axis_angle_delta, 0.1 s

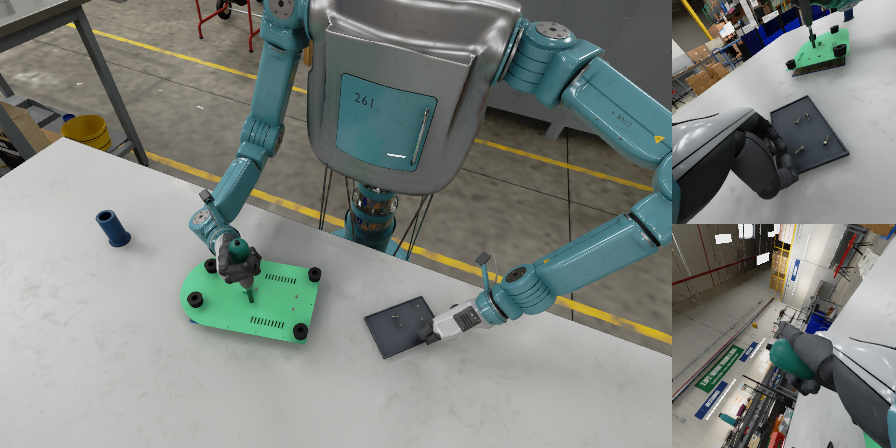R 498 -75 970, -17 90 41, 98 19 -1, 0, tips 65 96 78, 21 32 78, 5 29 63. L 402 243 767, -16 -22 -96, -82 58 0, 1, tips 18 -35 106, 18 -58 108, 6 -43 74. Base. Camera 790 129 1490, -61 -19 -77, -38 92 7

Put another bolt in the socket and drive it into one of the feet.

right position: 0.0 -0.1 -0.3; rotation: 0.86 0.51 0.05 0.5; thumb: 0.0 0.0 0.2; index: 0.1 0.1 -1.1; middle: 0.0 0.5 -0.6
left position: -0.3 -0.5 -0.1; rotation: 0.00 0.00 1.00 1.0; gripper: 0.1; thumb: 0.0 0.0 0.0; index: 0.0 0.0 0.0; middle: 0.0 0.0 0.0
